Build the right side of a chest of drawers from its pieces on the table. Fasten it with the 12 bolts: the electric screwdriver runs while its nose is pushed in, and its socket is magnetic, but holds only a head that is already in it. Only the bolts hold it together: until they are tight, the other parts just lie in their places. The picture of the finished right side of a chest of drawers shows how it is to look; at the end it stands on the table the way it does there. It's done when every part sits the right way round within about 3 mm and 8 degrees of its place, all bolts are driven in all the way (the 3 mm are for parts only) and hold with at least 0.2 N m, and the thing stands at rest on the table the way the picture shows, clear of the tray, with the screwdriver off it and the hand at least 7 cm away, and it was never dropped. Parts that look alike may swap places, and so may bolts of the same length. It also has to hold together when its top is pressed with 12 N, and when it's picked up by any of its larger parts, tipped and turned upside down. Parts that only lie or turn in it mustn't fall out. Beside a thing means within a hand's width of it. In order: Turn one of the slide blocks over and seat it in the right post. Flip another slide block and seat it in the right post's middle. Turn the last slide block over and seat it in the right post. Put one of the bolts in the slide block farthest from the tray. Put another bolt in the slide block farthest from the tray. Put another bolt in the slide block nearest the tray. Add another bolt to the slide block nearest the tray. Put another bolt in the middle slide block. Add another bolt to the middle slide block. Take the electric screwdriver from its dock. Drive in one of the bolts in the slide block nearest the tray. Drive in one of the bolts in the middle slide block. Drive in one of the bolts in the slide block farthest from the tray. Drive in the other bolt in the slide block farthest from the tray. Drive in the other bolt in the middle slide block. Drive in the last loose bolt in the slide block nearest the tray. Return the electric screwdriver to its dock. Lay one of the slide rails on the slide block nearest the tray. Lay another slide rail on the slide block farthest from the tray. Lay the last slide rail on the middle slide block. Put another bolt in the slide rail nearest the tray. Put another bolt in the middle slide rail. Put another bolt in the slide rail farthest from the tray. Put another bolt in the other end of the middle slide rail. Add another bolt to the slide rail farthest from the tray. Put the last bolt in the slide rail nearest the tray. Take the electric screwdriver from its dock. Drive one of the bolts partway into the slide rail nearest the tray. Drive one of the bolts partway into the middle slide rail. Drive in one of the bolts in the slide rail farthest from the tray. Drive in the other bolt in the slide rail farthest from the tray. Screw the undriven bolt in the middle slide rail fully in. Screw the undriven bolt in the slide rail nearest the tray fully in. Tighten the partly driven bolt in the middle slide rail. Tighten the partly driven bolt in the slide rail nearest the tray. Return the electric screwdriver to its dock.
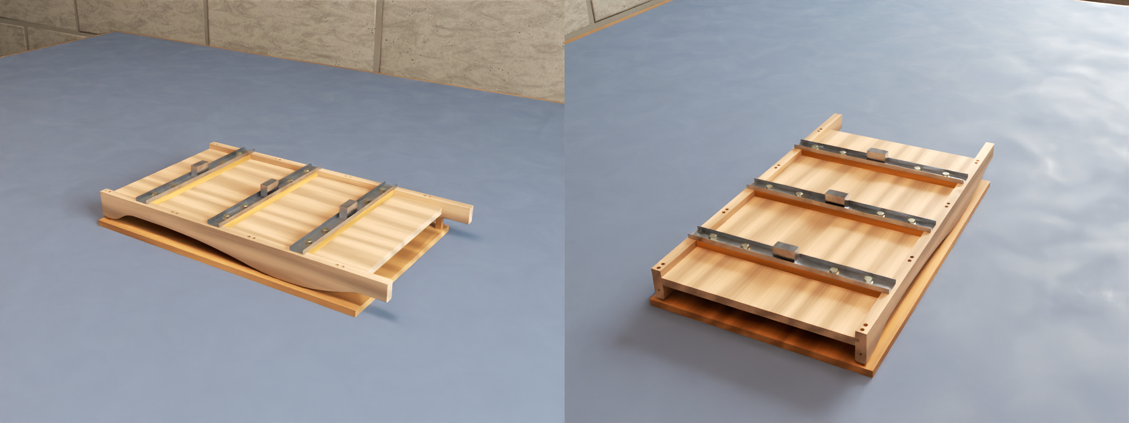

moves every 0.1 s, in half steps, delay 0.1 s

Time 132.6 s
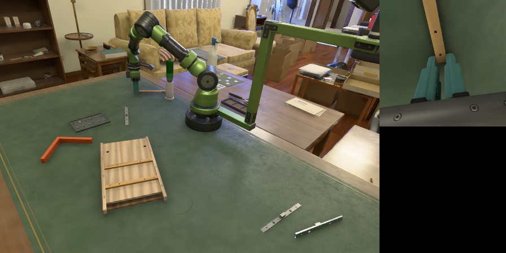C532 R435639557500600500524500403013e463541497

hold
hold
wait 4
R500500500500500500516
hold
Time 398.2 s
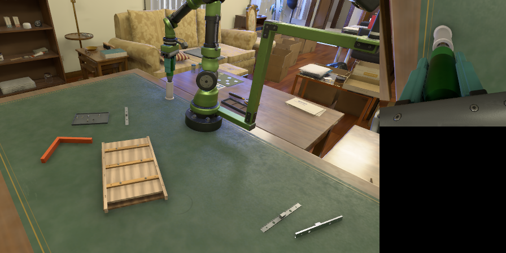C532 R481604549500600499457500410038e524510495

R498508499
R498504499
hold
hold
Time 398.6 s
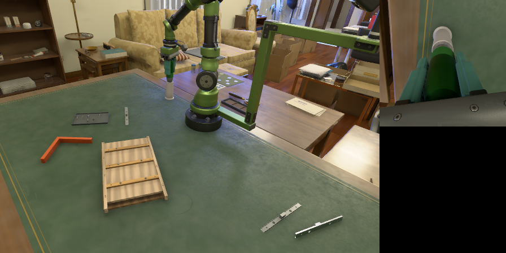C532 R481606549500600499457500410038e522510496

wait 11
R500500500502500501520
hold
hold
hold
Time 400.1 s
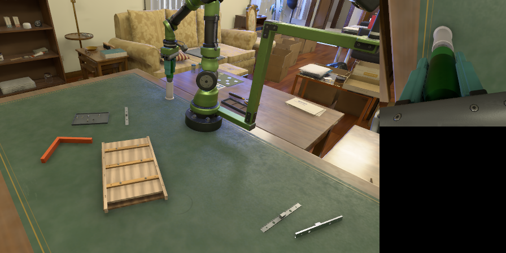C532 R481606549500600500457500410038e523510495

hold
R500500500
hold
hold
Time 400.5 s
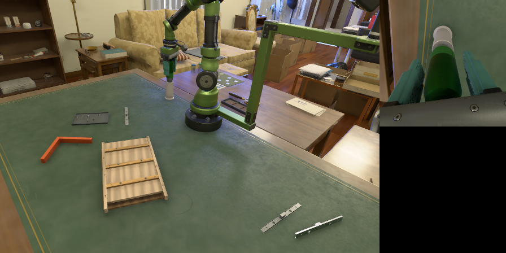C532 R481606549500600500457500410058e523510495

R500496500
R502484501
R500466500
R501444498
R499430497
